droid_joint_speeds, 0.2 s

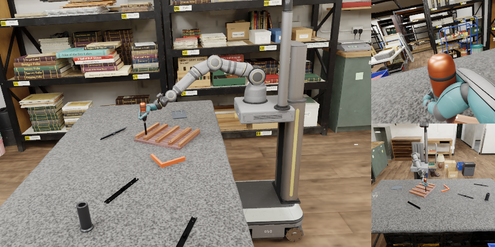R joints 0 65 23 65 9 -12 38, 736 210 156, 42 73 -54, 87 -49 2, 0, tips 13 31 101, 17 38 104, 3 35 101. Torso joints 553. Base. Camera 423 1842 743, 4 -93 -36, -100 -2 -6

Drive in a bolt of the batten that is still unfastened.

[0.00, 0.02, 0.00, -0.02, 0.00, 0.00, 0.00, 1.00, 0.000, 0.000, 0.000, 0.000, 0.000, 0.000, 0.000, 0.000, 0.000, 0.000, 0.000, 0.000, 0.00]
